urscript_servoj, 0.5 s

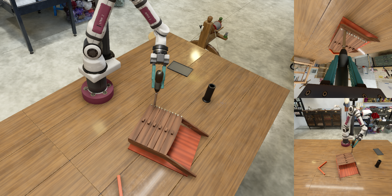R joints -48 15 126 -75 74 114, 317 93 209, 47 -56 -68, 76 64 -1, 29. Camera 682 -484 829, -41 56 -72, 75 65 8
servoj([-0.8463, 0.2582, 2.1984, -1.3062, 1.2882, 1.9971])
rq_move(162)

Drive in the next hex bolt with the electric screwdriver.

servoj([-0.8155, 0.2469, 2.2039, -1.2837, 1.2464, 1.9826])
rq_move(255)
